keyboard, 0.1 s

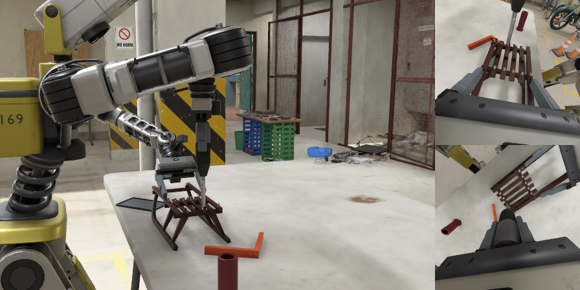R -37 190 1160, 0 100 0, 3 0 100, 37. L -95 340 1277, 30 52 -80, -93 0 -36, 103. Base. Camera 447, 0 16 99, 100 0 0

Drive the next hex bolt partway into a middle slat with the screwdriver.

R> x10
